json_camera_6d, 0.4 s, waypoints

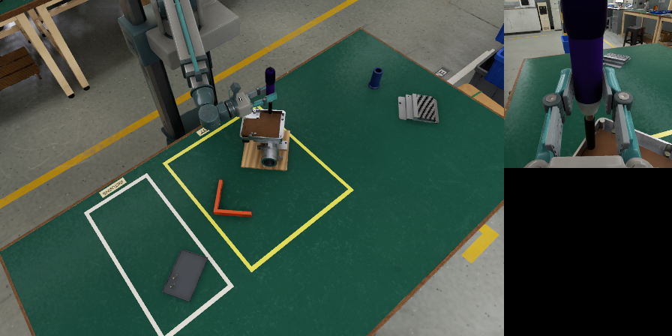R 63 -261 1301, 91 -39 13, 40 75 -52, 29. Base. Camera 1185, -5 -55 -84
{"arm": {"position": [0.063, -0.261, 1.301], "rotation": [-0.102, -0.527, -0.844, 0.399, 0.755, -0.520], "gripper": 0.029}, "base": [0.000, 0.000, 0.000]}

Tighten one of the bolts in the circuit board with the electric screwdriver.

{"arm": {"position": [0.066, -0.262, 1.302], "rotation": [-0.101, -0.528, -0.843, 0.400, 0.755, -0.520], "gripper": 0.000}, "base": [0.000, 0.000, 0.000]}
